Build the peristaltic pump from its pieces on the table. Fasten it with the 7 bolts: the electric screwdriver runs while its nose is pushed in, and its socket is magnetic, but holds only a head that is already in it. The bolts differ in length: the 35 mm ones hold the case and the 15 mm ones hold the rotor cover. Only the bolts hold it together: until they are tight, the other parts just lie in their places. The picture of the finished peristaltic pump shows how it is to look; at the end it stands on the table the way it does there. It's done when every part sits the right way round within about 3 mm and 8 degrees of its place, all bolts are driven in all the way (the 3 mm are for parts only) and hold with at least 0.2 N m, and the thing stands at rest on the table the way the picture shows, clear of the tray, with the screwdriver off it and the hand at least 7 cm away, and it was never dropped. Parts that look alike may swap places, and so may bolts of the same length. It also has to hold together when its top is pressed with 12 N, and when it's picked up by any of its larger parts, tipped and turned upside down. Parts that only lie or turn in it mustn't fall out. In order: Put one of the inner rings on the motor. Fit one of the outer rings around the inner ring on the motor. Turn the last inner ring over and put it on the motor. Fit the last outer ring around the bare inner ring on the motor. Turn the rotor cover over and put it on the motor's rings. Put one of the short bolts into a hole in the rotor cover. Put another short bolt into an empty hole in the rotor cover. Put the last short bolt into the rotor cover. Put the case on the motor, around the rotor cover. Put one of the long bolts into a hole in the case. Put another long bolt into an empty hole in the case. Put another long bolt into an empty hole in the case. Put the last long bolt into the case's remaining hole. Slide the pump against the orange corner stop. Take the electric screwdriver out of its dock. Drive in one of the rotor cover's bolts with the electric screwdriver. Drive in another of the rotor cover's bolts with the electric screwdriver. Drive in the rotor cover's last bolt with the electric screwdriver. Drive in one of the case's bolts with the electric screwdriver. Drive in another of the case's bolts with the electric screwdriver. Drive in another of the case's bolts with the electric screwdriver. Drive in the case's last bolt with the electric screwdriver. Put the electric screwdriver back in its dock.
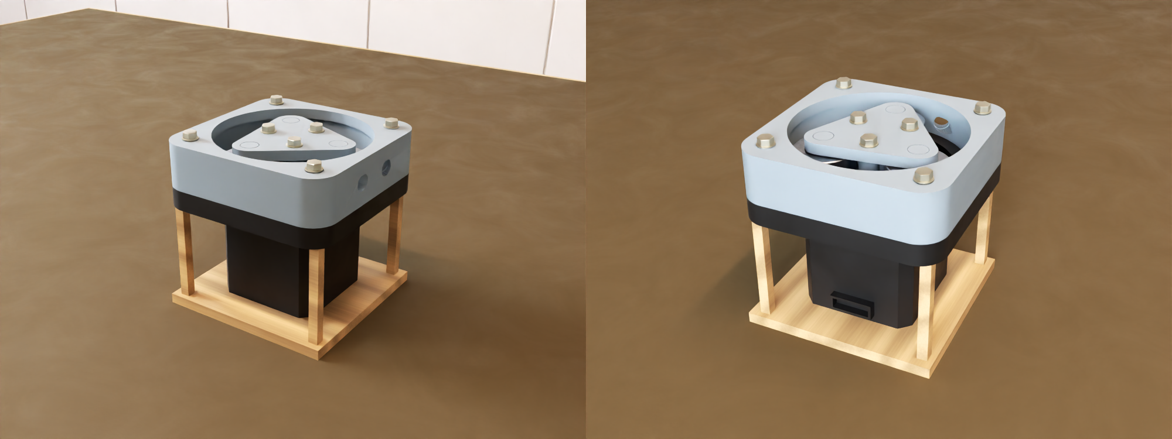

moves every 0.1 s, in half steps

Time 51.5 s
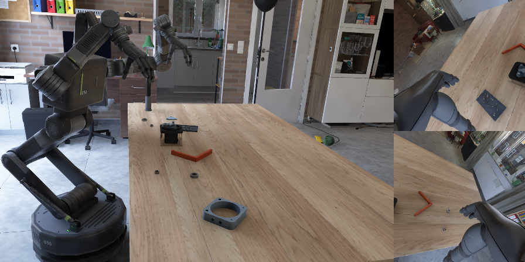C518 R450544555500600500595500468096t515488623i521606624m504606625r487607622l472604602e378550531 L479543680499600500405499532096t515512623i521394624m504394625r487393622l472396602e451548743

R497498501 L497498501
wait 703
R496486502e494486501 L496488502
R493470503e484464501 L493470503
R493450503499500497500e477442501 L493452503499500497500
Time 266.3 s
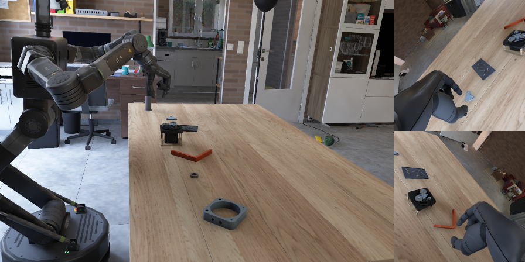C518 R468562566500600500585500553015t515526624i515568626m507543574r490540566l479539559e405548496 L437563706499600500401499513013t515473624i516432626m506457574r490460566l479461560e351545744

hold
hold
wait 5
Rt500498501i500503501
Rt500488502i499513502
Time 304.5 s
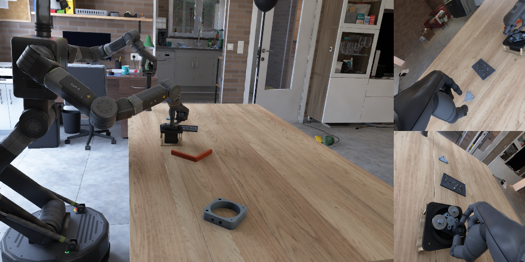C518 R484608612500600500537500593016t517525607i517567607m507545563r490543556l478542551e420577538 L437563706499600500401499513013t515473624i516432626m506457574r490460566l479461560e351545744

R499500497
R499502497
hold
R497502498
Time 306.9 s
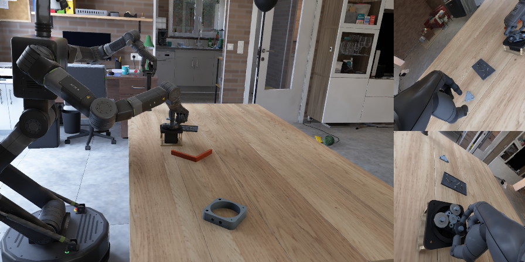C518 R484610612500600500537500593016t517525607i517567607m507545563r490543556l478542551e420578538 L437563706499600500401499513013t515473624i516432626m506457574r490460566l479461560e351545744

R498500499501500498500
R498502499
hold
R498500496
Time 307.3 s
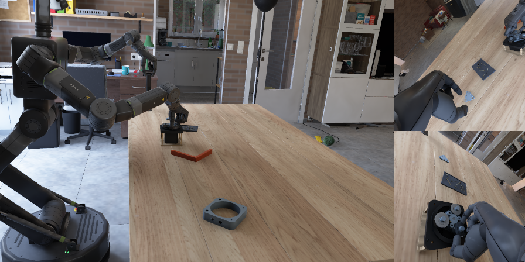C518 R484610612500600501537499593016t517525607i517567607m507545563r490543556l478542551e419578538 L437563706499600500401499513013t515473624i516432626m506457574r490460566l479461560e351545744

R499500497
R498502499
R498502499
R497504498
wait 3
R499502497
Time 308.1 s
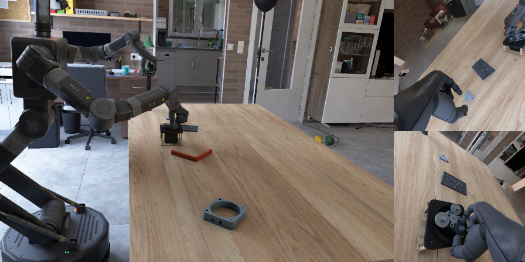C518 R484611612501600501537499593016t517525607i517567607m507545563r490543556l478542551e419578538 L437563706499600500401499513013t515473624i516432626m506457574r490460566l479461560e351545744

R499502497502500501500
R498498499500500500500
hold
hold
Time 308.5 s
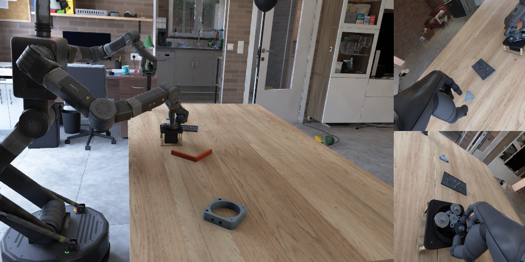C518 R484611612501600501537499593016t517525607i517567607m507545563r490543556l478542551e419578538 L437563706499600500401499513013t515473624i516432626m506457574r490460566l479461560e351545744

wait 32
Rt500506498
hold
hold
hold
hold
hold
Ri501494498
hold
hold
hold
hold
hold
hold
hold
hold
hold
hold
hold
hold
Rt501506498
hold
hold
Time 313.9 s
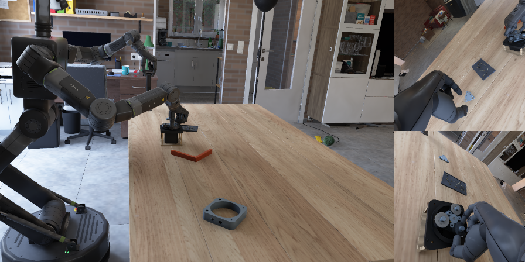C518 R484611612501600501537499593016t517525607i517567607m507545563r490543556l478542551e419578538 L437563706499600500401499513013t515473624i516432626m506457574r490460566l479461560e351545744

hold
hold
hold
hold
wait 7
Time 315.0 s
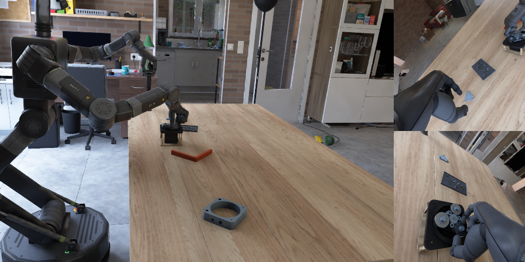C518 R484611612501600501537499593016t517525607i517567607m507545563r490543556l478542551e419578538 L437563706499600500401499513013t515473624i516432626m506457574r490460566l479461560e351545744

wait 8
Lt500501500i499500500
Lt500507501i499492501
Lt500520502i499478501
Lt500531500i500468499
Lt500531497i500472497
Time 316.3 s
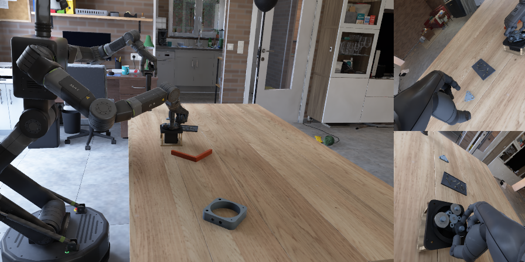C518 R484611612501600501537499593016t517525607i517567607m507545563r490543556l478542551e419578538 L437563706499600500401499513034t515486626i515417627m506457574r490460566l479461560e351545744

Lt500521497i501484497
hold
hold
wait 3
Rt500504499i501496499 L498500499t500492502i500503501
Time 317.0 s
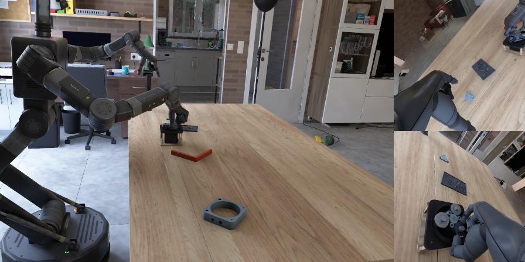C518 R484611612501600501537499593016t517525607i517567607m507545563r490543556l478542551e419578538 L437563706499600500401499513071t515512623i515396624m506457574r490460566l479461560e351545744

Rt500501500i500499500 L503506502500498500500t500486501i500509501
Rt500499500i500501500 L508518506t500485500i499512501
Rt500498500i500501500 L518532510500496500500t500488496i500509500
Rt500498500i500502500 L526546515500492500500t500490490i500505498
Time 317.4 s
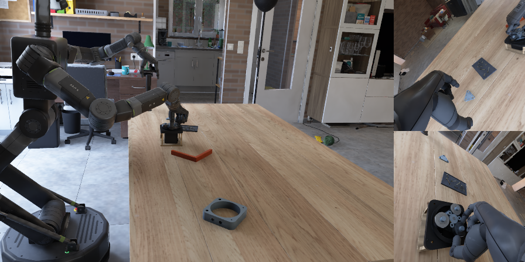C518 R484611612501600501537499593018t517524607i517569608m507545563r490543556l478542551e419578538 L439567708499600500401499512048t515496623i515409626m506457574r490460566l479461560e351546744

R499496497t500497500i500502500 L534558521500490500500t501489484i500507490
R499492497t499495500i499505500m500499502r500499502l500499501 L541568526501488498500t501491486i501511483
R499482497t499497499i499505500m500499506r500498503l500499504 L544578528501486498500t500496492i501510484
R498472496m500498507r500497504l500499503 L547586527501486498500t499498499i500501500
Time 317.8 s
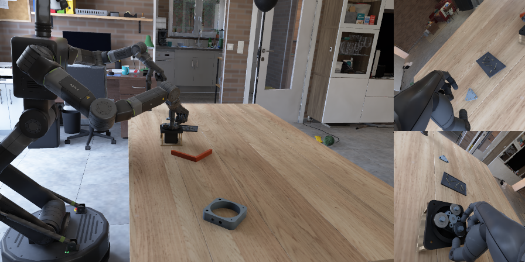C518 R484610612500600501537499593023t517520607i517572607m507544564r490542557l478541552e420578538 L447579712499600499400499505031t516484608i516420613m506457574r490460566l479461560e354552742

R495460489500504500500i500501500m500499507r500499506l501499505 L548584529501488498500t500491498i500505501m500500498r500499498l500499498
R492450480500508500500m500500505 L550582530501486498500t501486497i501511499m500500497r500500497l501500497
R488442468500512500500m500501504r500500504l500500503 L550578530501486498500t501485495i502516493m500500497l501500497
R485436455500518500500l500500502 L548580529501486498500i502510496m500500497r500500497l501499497
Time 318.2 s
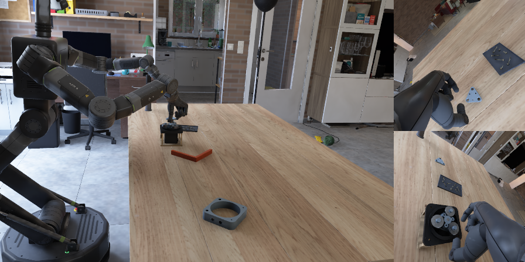C518 R482600608501600501542499591024t516519606i517574607m507543573r490541564l478540557e420575534 L459599719499600499400499494012t517471604i517432610m506457571r491460563l479461557e359559738

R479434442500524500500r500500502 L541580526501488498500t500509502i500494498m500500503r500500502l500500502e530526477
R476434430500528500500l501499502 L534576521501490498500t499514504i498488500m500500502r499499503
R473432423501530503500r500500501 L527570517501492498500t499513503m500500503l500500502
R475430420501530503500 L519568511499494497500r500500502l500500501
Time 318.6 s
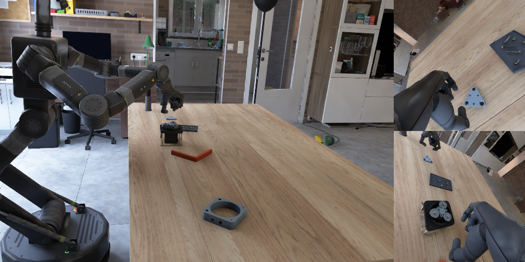C518 R478586595501600501558499581025t516519606i517574607m507544574r490541566l479539560e416571521 L466616724499600499401499486025t516481607i516425608m506457573r490459565l479461559e365565733

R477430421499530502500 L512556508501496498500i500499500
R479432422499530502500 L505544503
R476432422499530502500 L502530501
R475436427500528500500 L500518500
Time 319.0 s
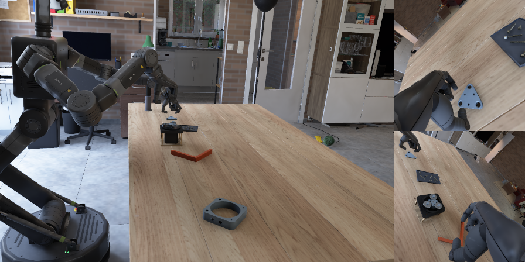C518 R473573579500600500575499567025t516519606i517574607m507544574r490540566l479539560e412565510 L468626725500600499401499485027t516483607i516424608m506457574r490460566l479461559e367569730

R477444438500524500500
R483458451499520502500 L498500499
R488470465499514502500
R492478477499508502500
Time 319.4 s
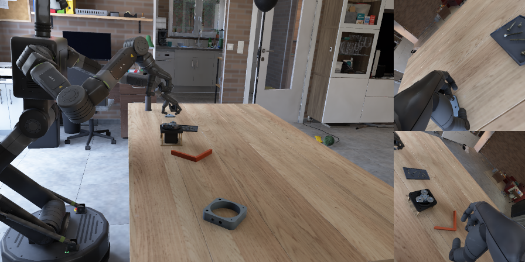C518 R469564569500600500583499555025t516519606i517574607m507544574r490540566l479539560e409561504 L468627725500600500401500485027t516483607i516424608m506457574r490460566l479461559e367569730

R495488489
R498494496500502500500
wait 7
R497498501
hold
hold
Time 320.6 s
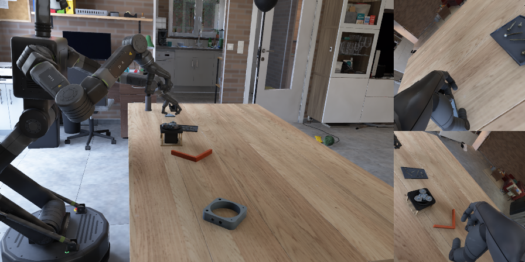C518 R468562566500600500585500553025t516519606i517574607m507544574r490540566l479539560e408560503 L468627725500600500401500485027t516483607i516424608m506457574r490460566l479461559e367569730

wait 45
L497496501
L497492508
L495486518498498499500
L491478530
